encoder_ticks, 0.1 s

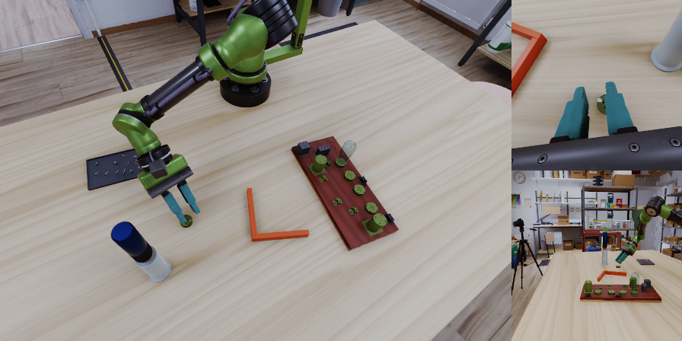R joints 19 58 -59 104 71 96 22, 348 -348 46, 67 11 -74, 16 -99 -1, 24. Camera 622 -380 588, -45 34 -83, 52 85 7
2263,2711,1375,3234,2852,3140,2294,24

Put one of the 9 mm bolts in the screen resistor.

2184,2743,1293,3170,2744,3087,2446,24
